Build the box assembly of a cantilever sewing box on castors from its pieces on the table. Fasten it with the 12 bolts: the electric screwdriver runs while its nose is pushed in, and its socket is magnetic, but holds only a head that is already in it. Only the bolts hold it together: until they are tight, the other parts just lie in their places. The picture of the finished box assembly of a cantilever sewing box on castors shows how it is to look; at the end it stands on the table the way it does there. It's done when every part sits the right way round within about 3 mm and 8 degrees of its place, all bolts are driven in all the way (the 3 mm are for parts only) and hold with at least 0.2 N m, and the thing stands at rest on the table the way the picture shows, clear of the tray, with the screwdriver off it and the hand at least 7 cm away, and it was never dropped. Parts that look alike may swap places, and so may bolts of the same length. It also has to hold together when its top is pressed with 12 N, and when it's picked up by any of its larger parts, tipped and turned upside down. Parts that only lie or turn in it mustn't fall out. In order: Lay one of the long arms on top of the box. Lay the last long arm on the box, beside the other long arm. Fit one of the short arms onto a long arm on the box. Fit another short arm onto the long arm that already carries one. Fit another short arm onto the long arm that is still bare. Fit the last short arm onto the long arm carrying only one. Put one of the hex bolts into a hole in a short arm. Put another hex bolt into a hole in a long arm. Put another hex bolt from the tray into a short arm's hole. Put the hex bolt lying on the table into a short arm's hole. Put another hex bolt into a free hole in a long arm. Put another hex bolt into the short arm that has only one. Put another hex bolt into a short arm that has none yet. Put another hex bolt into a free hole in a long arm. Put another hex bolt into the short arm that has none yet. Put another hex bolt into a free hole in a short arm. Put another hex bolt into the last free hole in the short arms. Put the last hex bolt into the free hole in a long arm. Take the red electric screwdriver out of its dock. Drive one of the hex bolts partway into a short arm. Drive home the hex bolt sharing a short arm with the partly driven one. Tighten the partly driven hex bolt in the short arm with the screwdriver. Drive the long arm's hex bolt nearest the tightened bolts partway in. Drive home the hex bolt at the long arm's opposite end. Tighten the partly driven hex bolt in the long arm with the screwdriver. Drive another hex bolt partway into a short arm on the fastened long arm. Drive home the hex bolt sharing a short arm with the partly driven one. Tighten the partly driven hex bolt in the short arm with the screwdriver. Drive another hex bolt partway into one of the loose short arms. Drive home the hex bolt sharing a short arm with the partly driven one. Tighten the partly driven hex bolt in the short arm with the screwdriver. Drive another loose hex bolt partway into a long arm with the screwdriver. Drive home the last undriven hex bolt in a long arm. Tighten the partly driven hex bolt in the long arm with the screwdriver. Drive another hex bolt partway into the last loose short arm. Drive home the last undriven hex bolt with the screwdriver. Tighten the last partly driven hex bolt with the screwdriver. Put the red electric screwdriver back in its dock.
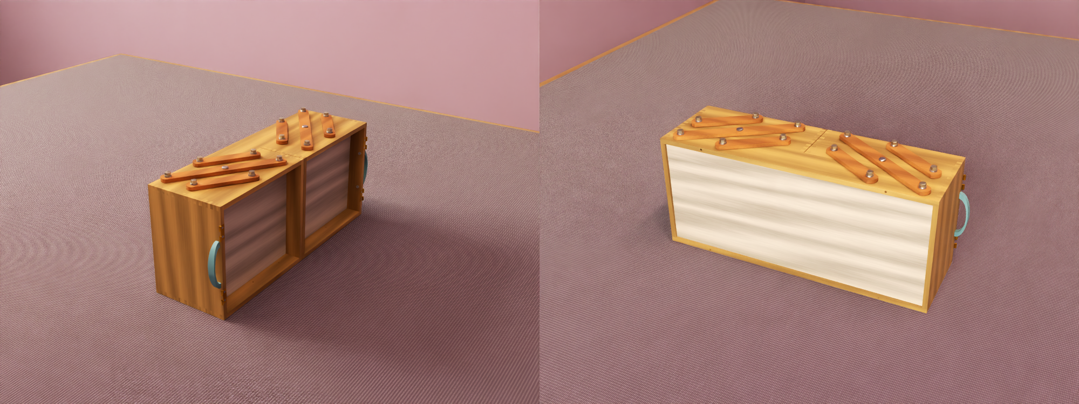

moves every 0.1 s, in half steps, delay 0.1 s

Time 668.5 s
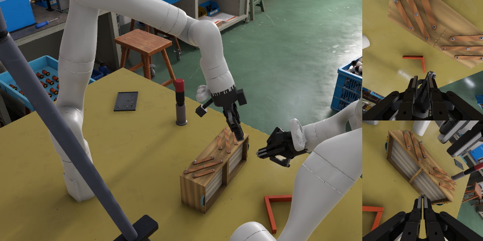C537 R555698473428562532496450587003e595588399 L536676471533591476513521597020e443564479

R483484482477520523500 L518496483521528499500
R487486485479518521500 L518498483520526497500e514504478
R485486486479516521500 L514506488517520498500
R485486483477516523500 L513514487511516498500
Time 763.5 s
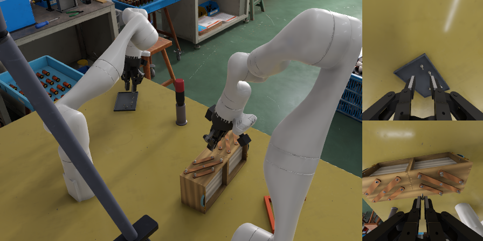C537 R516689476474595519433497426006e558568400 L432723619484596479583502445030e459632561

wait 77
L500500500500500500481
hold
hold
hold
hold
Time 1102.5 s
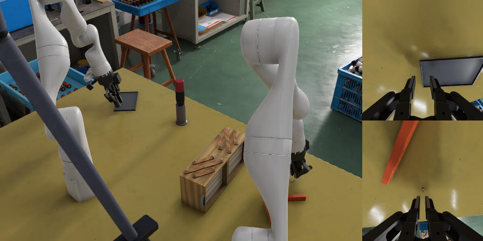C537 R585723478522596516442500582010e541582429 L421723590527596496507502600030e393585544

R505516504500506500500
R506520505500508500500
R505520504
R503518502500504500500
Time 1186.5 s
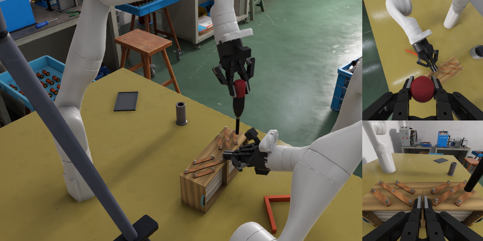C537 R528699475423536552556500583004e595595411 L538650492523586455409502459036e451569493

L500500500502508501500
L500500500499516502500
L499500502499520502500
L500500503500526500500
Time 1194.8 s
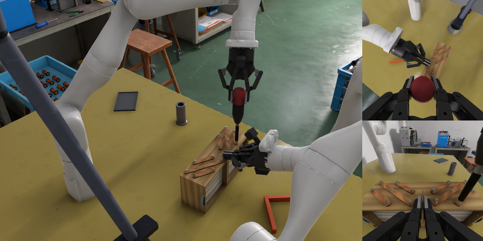C537 R528699475423536552556500583004e595595411 L537657492494587450401502514036e470582502

L500490500
hold
hold
hold
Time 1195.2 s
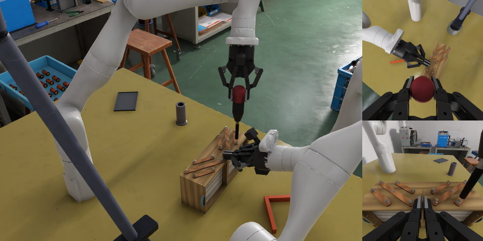C537 R528699475423536552556500583004e595595411 L537656492494587451401502514036e470582502

hold
hold
hold
hold
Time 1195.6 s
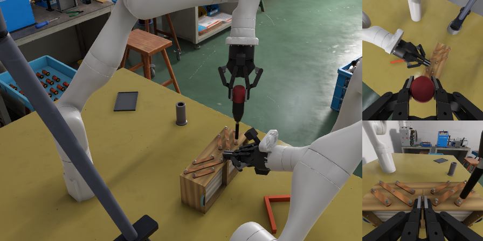C537 R528699475423536552556500583004e595595411 L537656492494587450401502514036e470582502

hold
hold
R501506498
R501510498
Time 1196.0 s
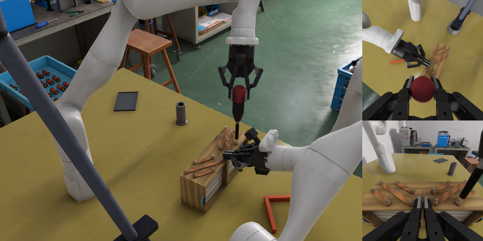C537 R528699475423536552556500583004e595595411 L537656492494587450401502514036e470582502

hold
hold
hold
R501508498
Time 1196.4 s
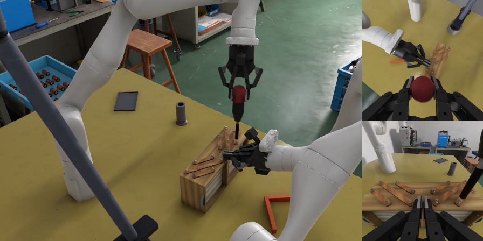C537 R528699475423536552556500583003e595595411 L537656492494587450401502514036e470582502

R500510497
R501506498
hold
R501508498
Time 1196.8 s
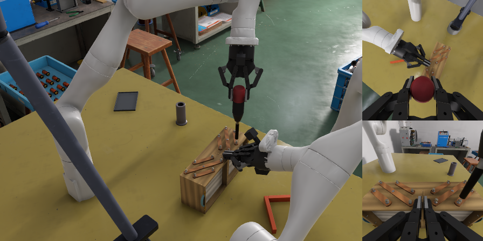C537 R528699475423536552556500583003e595595411 L537656492494587450401502514036e470582502

R500510497
hold
hold
hold
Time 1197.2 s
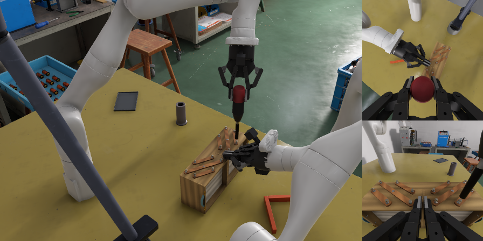C537 R528699475423536552556500583004e595595411 L537656492494587450401502514036e470582502

hold
hold
hold
hold
R501508498
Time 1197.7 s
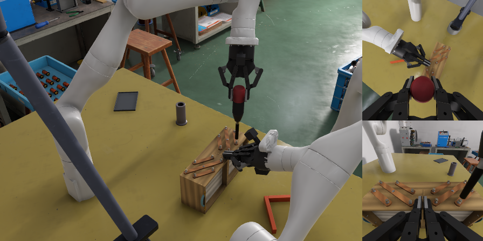C537 R528699475423536552556500583004e595595411 L537656492494587450401502514036e470582502

R500510497
R500508497
R500510497
hold
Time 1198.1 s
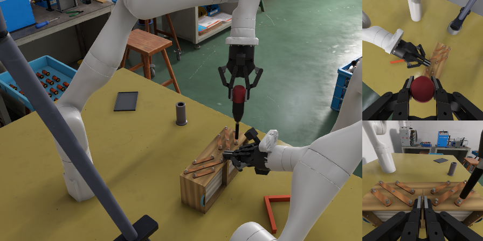C537 R528699475423536552556500583004e595595411 L537656492494587450401502514036e470582502

hold
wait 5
R501508498
R500510497
hold
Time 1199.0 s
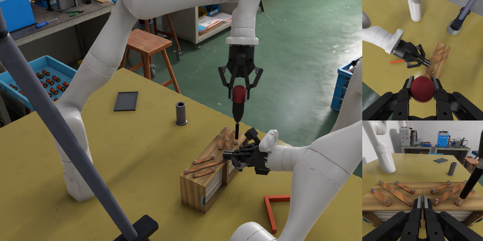C537 R528699475423536552556500583004e595595411 L537656492494587450401502514036e470582502

hold
hold
hold
hold
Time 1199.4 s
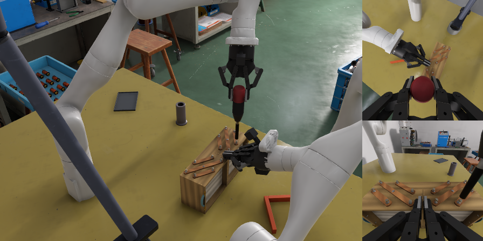C537 R528699475423536552556500583004e595595411 L537656492494587450401502514036e470582502

hold
hold
hold
hold
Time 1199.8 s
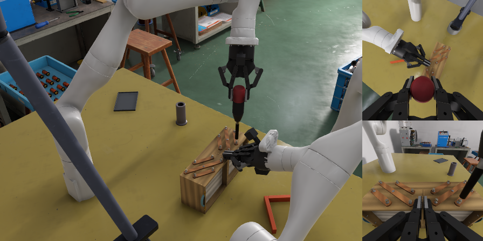C537 R528699475423536552556500583004e595595411 L537656492494587450401502514036e470582502

R501508498
R500510497
R500508497
R500510497
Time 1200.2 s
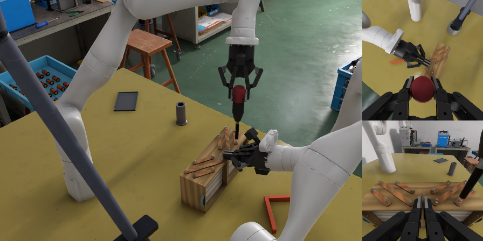C537 R528699475423536552556500583003e595595411 L537656492494587450401502514036e470582502

hold
hold
hold
hold
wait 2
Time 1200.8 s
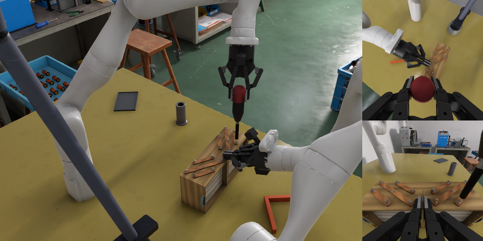C537 R528699475423536552556500583004e595595411 L537656492494587450401502514036e470582502

hold
hold
R501508498
R500510497
hold
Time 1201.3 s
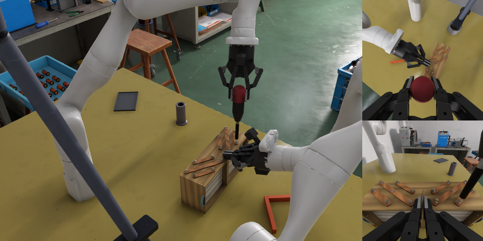C537 R528699475423536552556500583004e595595411 L537656492494587450401502514036e470582502

hold
hold
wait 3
R501508498
R500512497
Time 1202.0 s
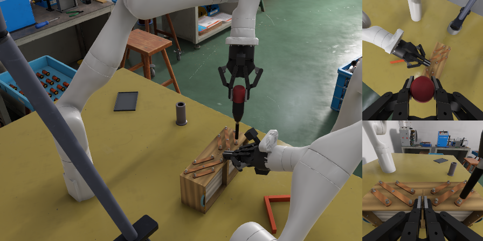C537 R528699475423536552556500583004e595595411 L537656492494587450401502514036e470582502

hold
hold
R500510497
hold
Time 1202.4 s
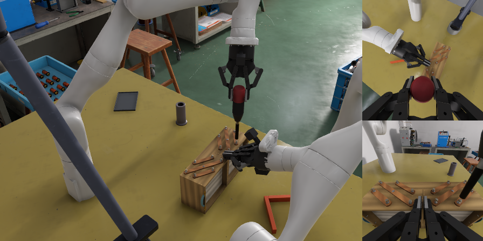C537 R528699475423536552556500583003e595595411 L537656492494587450401502514036e470582502

R501508498
R500512497
R500508497
R500510497
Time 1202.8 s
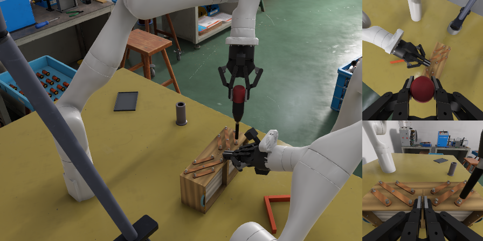C537 R528699475423536552556500583004e595595411 L537656492494587450401502514036e470582502

hold
R501508498
R500512497
hold
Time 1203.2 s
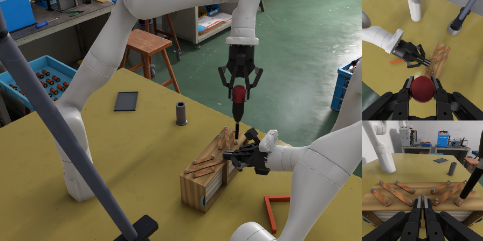C537 R528699475423536552556500583004e595595411 L537656492494587450401502514036e470582502

R500510497
hold
R501508498
hold
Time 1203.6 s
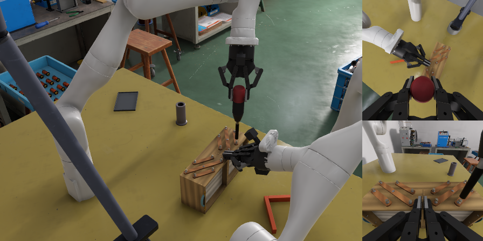C537 R528699475423536552556500583004e595595411 L537656492494587450401502514036e470582502

R501510498
R501508498
R500510497
hold
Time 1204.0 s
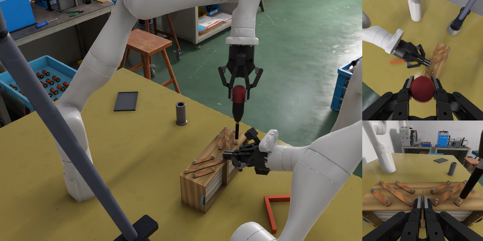C537 R528699475423536552556500583004e595595411 L537656492494587450401502514036e470582502

hold
hold
R501508498
R500510497
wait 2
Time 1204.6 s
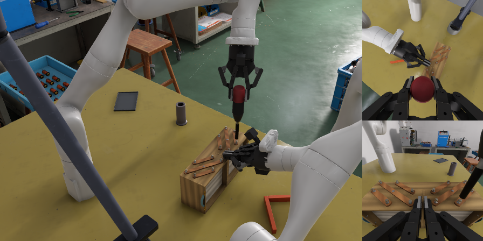C537 R528699475423536552556500583004e595595411 L537656492494587450401502514036e470582502

hold
hold
hold
hold
hold
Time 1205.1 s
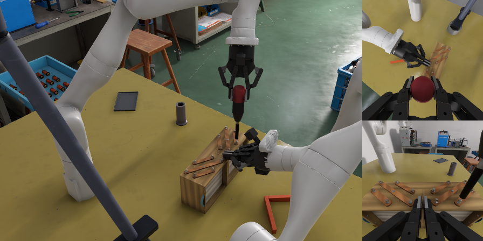C537 R528699475423536552556500583004e595595411 L537656492494587450401502514036e470582502

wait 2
R501508498
L500496500
L500498500
hold
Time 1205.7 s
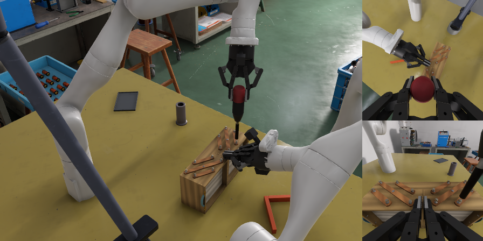C537 R528699475423536552556500583004e595595411 L537655492494587450401502514036e470582502

hold
hold
hold
hold
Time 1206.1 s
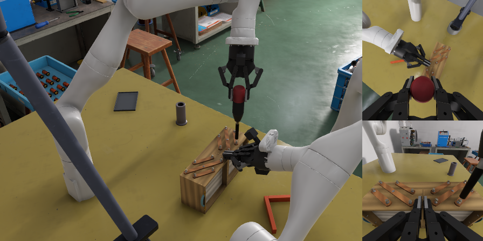C537 R528699475423536552556500583004e595595411 L537656492494587450401502514036e470582502

hold
hold
R500510497
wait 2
R500508497
hold
L500494503
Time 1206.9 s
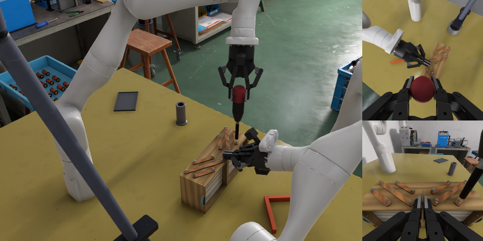C537 R528699475423536552556500583004e595595411 L537656492494587450401502514036e470582502

L500490503
L499486502
L500484500
L500480500
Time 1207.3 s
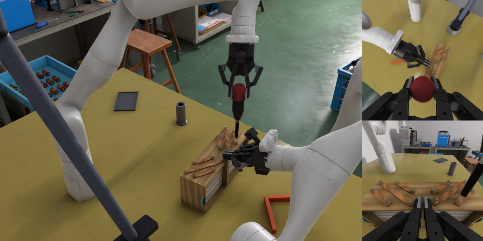C537 R528699475423536552556500583003e594595411 L537654492494587450401502514036e470582502

L502482501
R500506497 L500486500
R500508497
hold
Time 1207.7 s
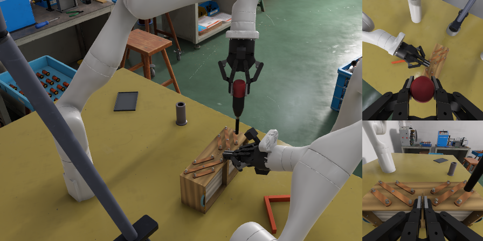C537 R528699475423536552556500583004e594595411 L537651492494587451401502514036e470582502

L502500501
hold
hold
hold
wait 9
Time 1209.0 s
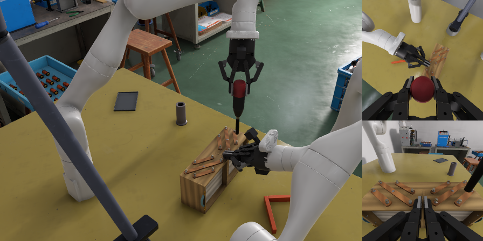C537 R528699475423536552556500583004e594595411 L537651492494587450401502514036e470582502

L500498500
hold
hold
hold
R500510497
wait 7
R500508497
R501506498
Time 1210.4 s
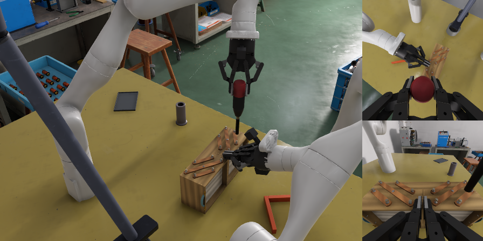C537 R528699475423536552556500583003e595595411 L537651492494587450401502514036e470582502

R500508497
hold
hold
hold
